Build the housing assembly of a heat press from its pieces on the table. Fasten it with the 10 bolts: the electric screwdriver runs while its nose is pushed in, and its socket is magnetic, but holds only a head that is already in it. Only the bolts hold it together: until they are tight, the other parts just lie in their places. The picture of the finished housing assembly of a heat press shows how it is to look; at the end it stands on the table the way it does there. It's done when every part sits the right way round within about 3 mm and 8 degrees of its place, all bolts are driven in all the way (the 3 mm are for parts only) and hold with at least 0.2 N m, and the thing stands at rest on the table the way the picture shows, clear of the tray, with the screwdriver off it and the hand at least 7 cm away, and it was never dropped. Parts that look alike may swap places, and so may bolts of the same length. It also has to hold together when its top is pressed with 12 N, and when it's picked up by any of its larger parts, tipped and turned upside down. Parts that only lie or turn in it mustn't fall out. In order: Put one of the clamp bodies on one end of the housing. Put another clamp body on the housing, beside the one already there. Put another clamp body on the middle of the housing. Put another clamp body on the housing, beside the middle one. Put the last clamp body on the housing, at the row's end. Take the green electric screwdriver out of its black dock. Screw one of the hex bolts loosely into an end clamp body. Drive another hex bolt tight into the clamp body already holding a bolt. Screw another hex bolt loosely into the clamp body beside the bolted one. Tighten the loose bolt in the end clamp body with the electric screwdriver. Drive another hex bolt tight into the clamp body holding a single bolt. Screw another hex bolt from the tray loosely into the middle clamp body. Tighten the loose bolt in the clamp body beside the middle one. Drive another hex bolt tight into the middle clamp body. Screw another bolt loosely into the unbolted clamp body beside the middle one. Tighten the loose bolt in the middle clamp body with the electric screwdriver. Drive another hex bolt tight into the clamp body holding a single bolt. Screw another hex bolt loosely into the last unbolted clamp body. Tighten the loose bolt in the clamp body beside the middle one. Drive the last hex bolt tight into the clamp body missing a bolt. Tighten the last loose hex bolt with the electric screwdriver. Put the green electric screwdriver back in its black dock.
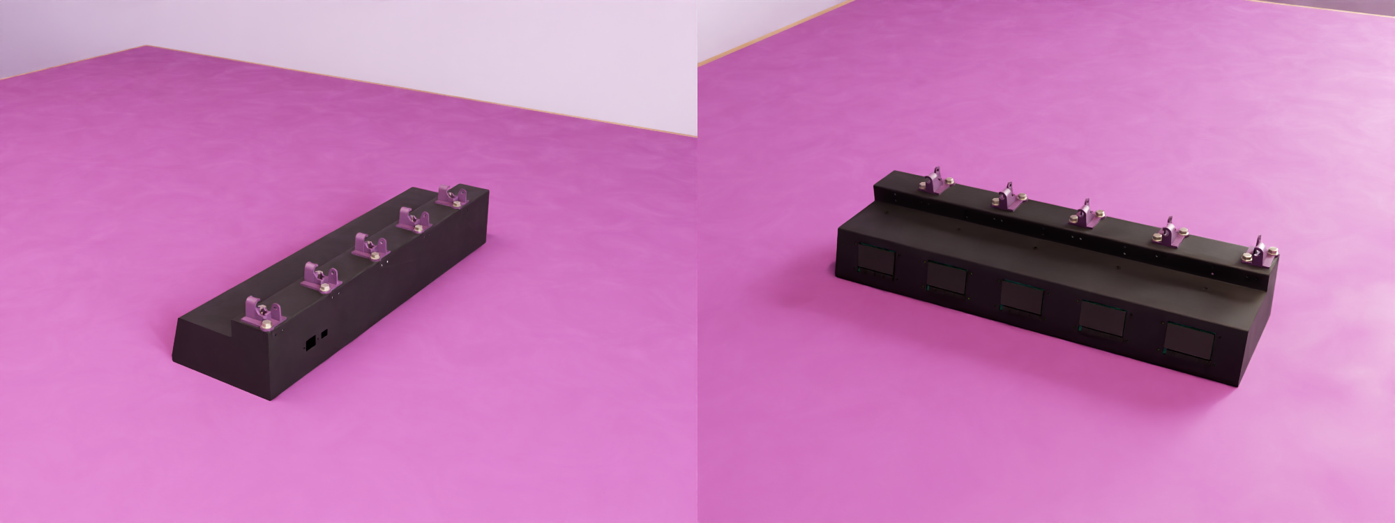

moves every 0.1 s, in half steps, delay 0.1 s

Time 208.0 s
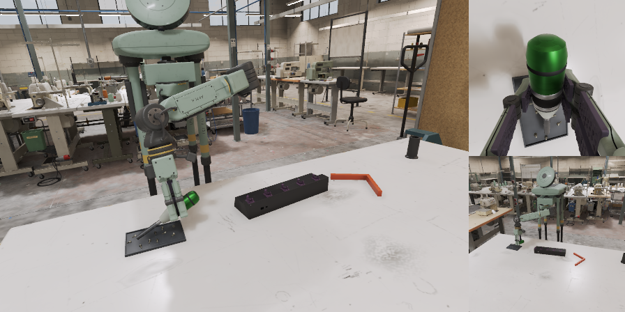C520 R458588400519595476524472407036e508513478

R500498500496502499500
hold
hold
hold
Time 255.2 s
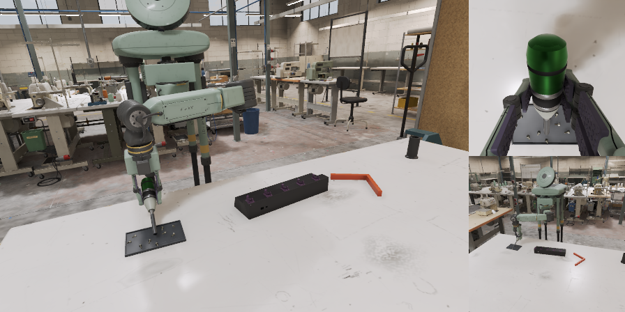C520 R434587417496599512594499535036e505524470

R480510468509484477500
R489510473506490485500
R498504486501494494500
hold
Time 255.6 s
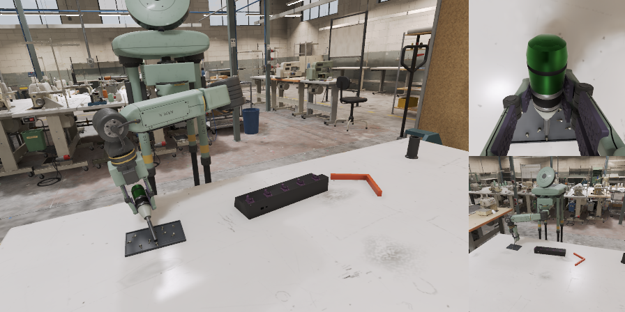C520 R430589411509598518588484544036e494522459

hold
hold
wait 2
R500500500
hold
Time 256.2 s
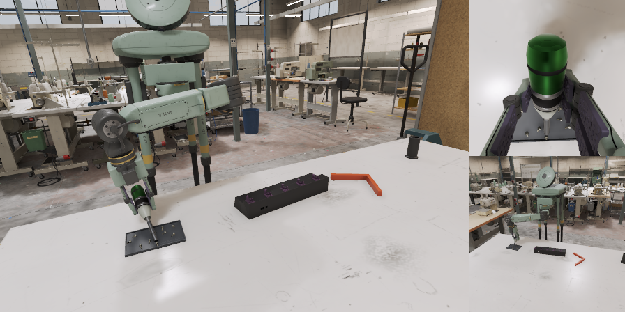C520 R430589411509598517588484544036e493522459

hold
R500500500502500502500
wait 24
R502500498
R503500494
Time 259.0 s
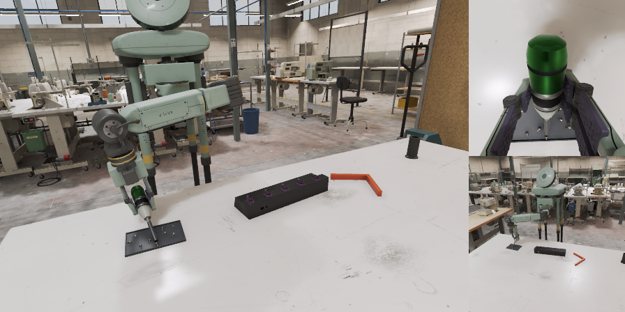C520 R430589411509598517588484545036e493522459

R505498491
R503498492
R503500494
R501500496
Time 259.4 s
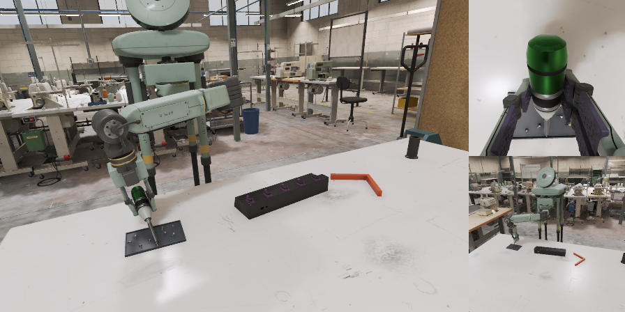C520 R431589409509598517588484544036e493522458

hold
R500500498
R501500496
hold
